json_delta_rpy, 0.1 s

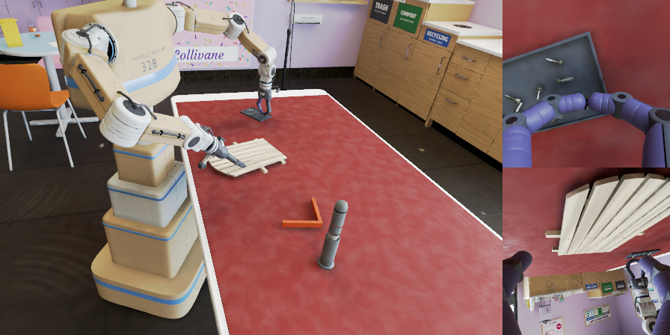R 392 -57 107, 24 72 -65, -87 45 18, 110, tips 0 -64 146, 0 63 147. L 389 517 23, 0 0 -100, 73 -69 0, 1, tips 0 9 130, 0 -8 131. Base. Camera 693 -1058 758, -18 81 -56, 97 25 6

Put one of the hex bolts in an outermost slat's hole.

{"left": {"position": {"x": -2.4, "y": -2.4, "z": -4.5}, "grip": 0.00}}
